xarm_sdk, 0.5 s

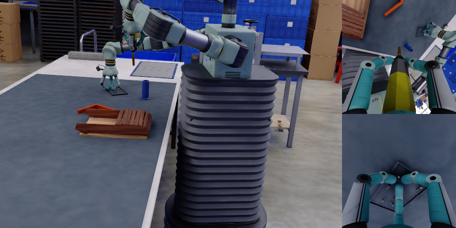R 583 -483 4, 0 0 -100, -89 -45 0, 14, tips 0 -15 133, 13 7 133, -13 8 133. L 457 -31 351, -5 -49 -87, 78 -57 27, 27, tips 0 22 146, 19 -10 145, -18 -10 146. Base. Camera 476 1782 652, -11 -94 -33, -99 10 5
right.set_servo_cartesian([582.9, -483.4, 4.3, -179.8, -0.2, -63.4])
right.set_gripper_position(85)
right.move_thumb(0.0, -15.4, 132.6)
right.move_index(12.8, 7.2, 132.6)
right.move_middle(-13.0, 7.8, 132.8)
left.set_servo_cartesian([456.6, -31.4, 350.6, 162.6, 23.9, 46.5])
left.set_gripper_position(163)
left.move_thumb(0.0, 21.9, 145.5)
left.move_index(19.4, -10.3, 145.5)
left.move_middle(-18.5, -10.2, 145.7)
base.move(0.0, 0.0, 0.0)

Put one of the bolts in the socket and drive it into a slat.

right.set_servo_cartesian([582.8, -482.9, -0.8, -179.8, -0.2, -63.3])
right.set_gripper_position(91)
right.move_thumb(0.0, -17.7, 135.7)
right.move_index(12.8, 7.1, 132.7)
right.move_middle(-13.1, 8.1, 133.0)
left.set_servo_cartesian([456.2, -31.0, 351.9, 162.6, 23.9, 46.5])
left.set_gripper_position(77)
left.move_thumb(0.0, -8.1, 127.5)
left.move_index(-9.6, 10.6, 123.5)
left.move_middle(9.6, 11.7, 123.7)
